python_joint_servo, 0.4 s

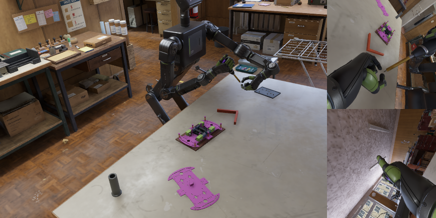R joints -6 7 -10 128 123 -17 1, 404 -85 1117, 14 76 63, 94 -31 17, 0, tips 67 95 80, 22 49 79, 5 46 77, -12 44 76, -29 46 76. L joints 63 5 -53 36 108 -101 1, 453 -13 898, -94 -23 -26, -33 84 43, 4, tips 17 -33 107, 18 -61 108, 6 -44 74, -10 -40 66, -21 -39 59. Torso joints 391. Base. Camera 1186 -1561 1759, -58 63 -52, 77 64 -9
right.servo_j([-0.102, 0.115, -0.168, 2.234, 2.155, -0.289, 0.021])
right.gripper.move(0.000)
right.move_thumb(0.067, 0.095, 0.080)
right.move_index(0.022, 0.049, 0.079)
right.move_middle(0.005, 0.046, 0.077)
right.move_ring(-0.012, 0.044, 0.076)
right.move_little(-0.029, 0.046, 0.076)
left.servo_j([1.102, 0.084, -0.927, 0.625, 1.883, -1.769, 0.024])
left.gripper.move(0.004)
left.move_thumb(0.017, -0.033, 0.107)
left.move_index(0.018, -0.061, 0.108)
left.move_middle(0.006, -0.044, 0.074)
left.move_ring(-0.010, -0.040, 0.066)
left.move_little(-0.021, -0.039, 0.059)
torso.move(0.391)
base.move(0.000, 0.000, 0.000)

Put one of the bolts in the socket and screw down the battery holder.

right.servo_j([-0.089, 0.164, -0.166, 2.262, 2.154, -0.248, 0.063])
right.move_thumb(0.064, 0.095, 0.080)
right.move_index(0.022, 0.049, 0.075)
right.move_middle(0.005, 0.046, 0.074)
right.move_ring(-0.012, 0.044, 0.073)
right.move_little(-0.029, 0.046, 0.075)
left.servo_j([1.112, 0.147, -0.896, 0.693, 1.849, -1.672, 0.026])
left.gripper.move(0.005)
left.move_little(-0.021, -0.040, 0.059)
